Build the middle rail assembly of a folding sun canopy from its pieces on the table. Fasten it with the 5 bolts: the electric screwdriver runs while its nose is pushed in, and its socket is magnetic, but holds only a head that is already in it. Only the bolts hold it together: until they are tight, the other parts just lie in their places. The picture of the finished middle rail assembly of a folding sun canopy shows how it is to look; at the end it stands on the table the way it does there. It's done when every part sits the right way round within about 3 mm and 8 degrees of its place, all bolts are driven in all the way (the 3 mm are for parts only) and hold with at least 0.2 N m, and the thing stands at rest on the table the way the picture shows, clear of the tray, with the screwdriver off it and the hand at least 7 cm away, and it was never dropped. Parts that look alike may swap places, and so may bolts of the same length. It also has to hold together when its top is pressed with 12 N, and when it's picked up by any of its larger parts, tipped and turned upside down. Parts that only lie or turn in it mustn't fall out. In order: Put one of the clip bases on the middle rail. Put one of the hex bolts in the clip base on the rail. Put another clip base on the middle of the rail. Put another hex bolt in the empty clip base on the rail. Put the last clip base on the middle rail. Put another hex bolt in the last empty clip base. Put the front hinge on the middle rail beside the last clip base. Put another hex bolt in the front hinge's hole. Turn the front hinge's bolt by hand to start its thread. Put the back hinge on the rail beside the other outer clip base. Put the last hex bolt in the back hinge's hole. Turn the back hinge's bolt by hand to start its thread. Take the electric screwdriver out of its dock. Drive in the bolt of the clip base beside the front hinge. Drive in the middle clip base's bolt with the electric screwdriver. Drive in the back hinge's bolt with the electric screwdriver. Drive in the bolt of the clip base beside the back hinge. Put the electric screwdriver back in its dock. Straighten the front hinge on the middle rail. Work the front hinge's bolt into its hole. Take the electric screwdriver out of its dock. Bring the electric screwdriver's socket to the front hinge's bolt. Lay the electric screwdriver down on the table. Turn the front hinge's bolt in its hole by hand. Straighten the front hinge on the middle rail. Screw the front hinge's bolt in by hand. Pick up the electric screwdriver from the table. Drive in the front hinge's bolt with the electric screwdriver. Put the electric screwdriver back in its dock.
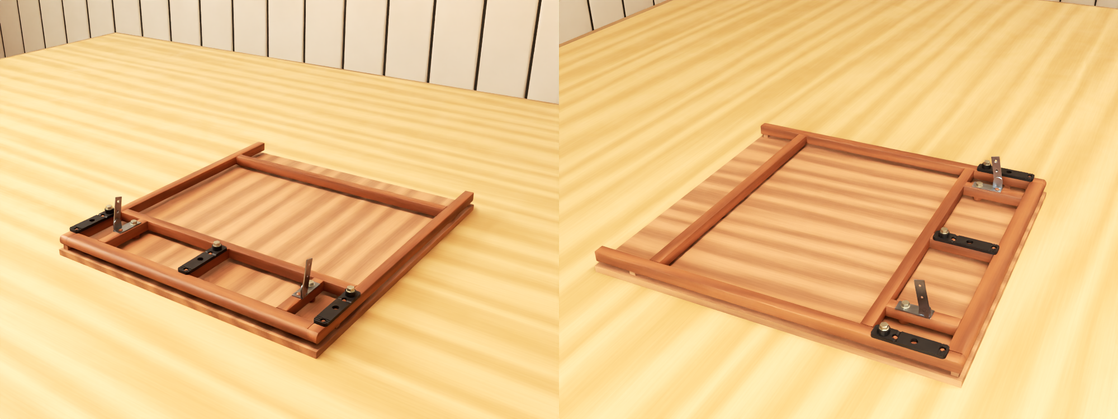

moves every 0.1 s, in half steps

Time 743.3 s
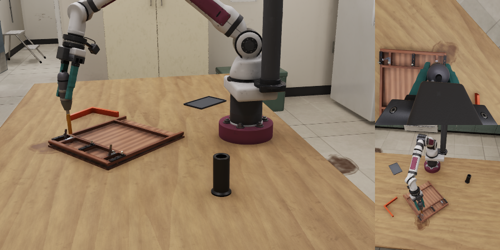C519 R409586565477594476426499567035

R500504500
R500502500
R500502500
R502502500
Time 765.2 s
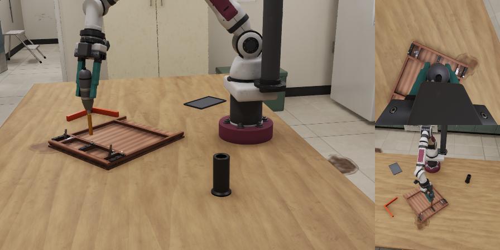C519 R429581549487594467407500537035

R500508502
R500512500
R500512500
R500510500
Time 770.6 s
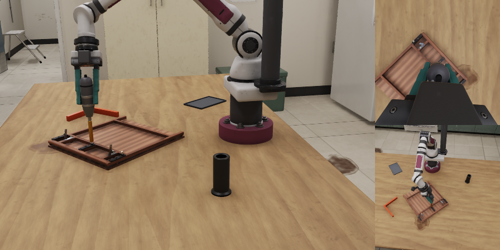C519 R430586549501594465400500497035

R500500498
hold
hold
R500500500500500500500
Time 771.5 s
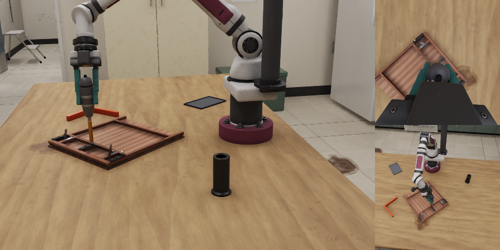C519 R430586549502594465400500495035

hold
hold
hold
hold
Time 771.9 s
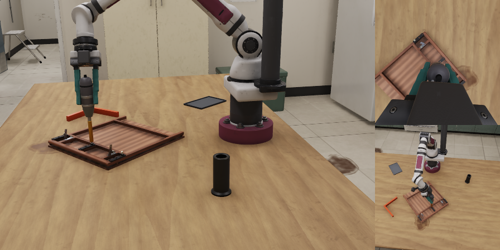C519 R430586549502594465400500495035

hold
hold
hold
R498502500
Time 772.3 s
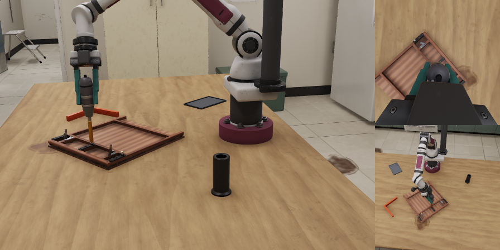C519 R430586549502594465400500495035

R500506500
R500510500
R500510500
R500510500
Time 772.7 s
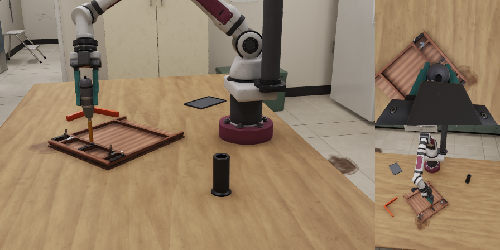C519 R430587549502594465400500495035

hold
R500508500
hold
hold
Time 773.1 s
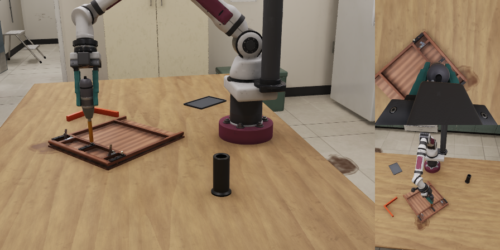C519 R430587549502594465400500495035

hold
R500508500
hold
hold
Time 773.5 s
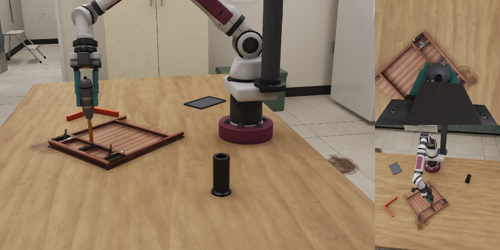C519 R430588549502594465400500495035

hold
R500508498
hold
hold
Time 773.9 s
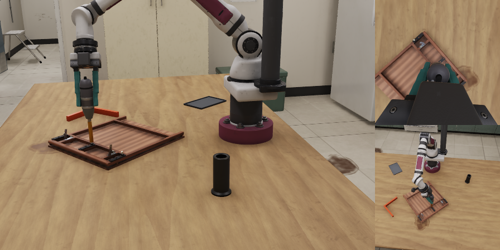C519 R430588549502594465400500495035

hold
hold
hold
R500508500
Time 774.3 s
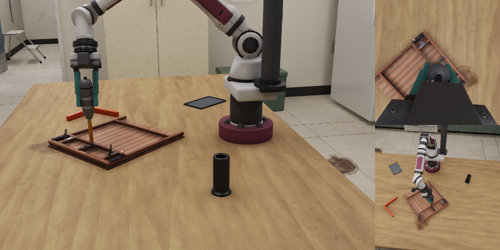C519 R430588549502594465400500495035

hold
hold
hold
hold
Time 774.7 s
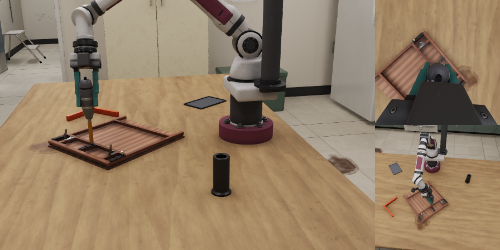C519 R430588549502594465400500495035

hold
hold
hold
hold
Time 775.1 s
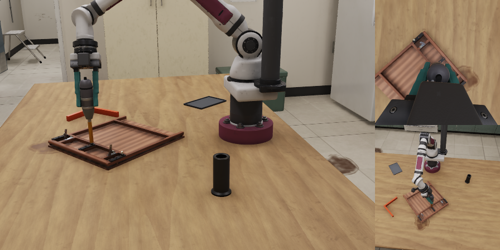C519 R430588549502594465400500495035

R500508500
hold
hold
hold
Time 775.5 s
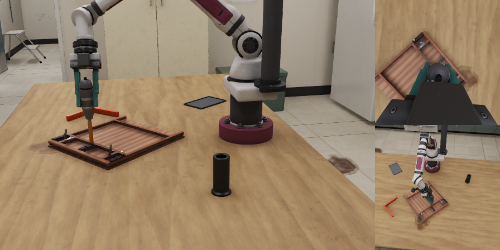C519 R430588549502594465400500495035

R500508500
hold
hold
hold
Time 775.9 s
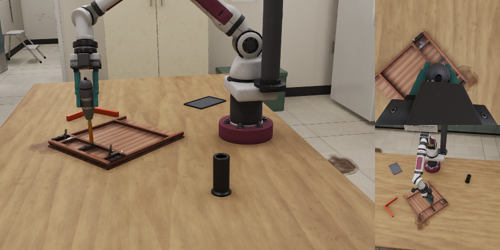C519 R430588549502594465400500495035

hold
hold
hold
R500508500
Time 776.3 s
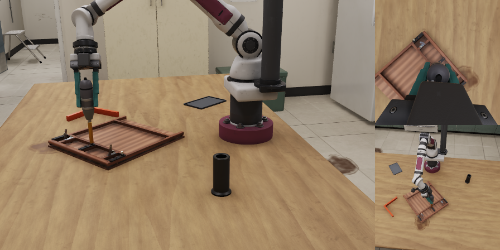C519 R430588549502594465400500495035

hold
hold
hold
hold
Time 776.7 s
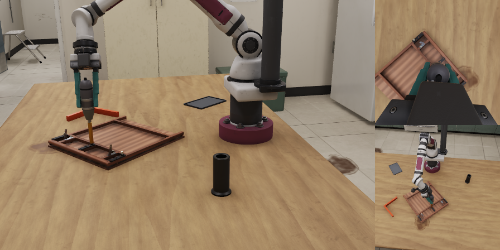C519 R430588549502594465400500495035

hold
hold
hold
hold
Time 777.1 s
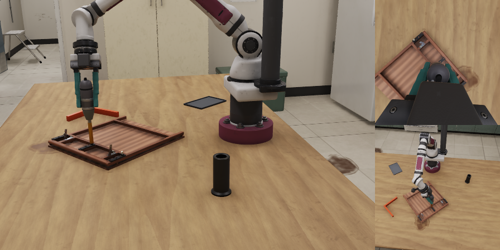C519 R430588549502594465400500495035

hold
hold
hold
hold
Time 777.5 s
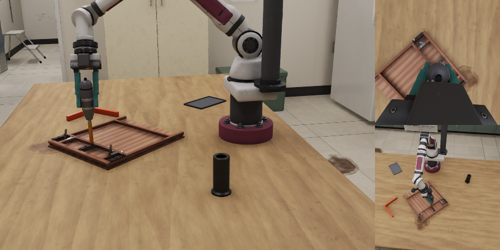C519 R430588549502594465400500495035

hold
hold
hold
hold
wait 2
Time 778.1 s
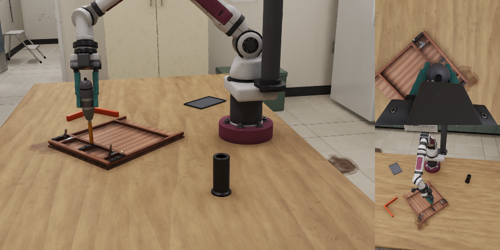C519 R430588549502594465400500495035

hold
hold
hold
hold
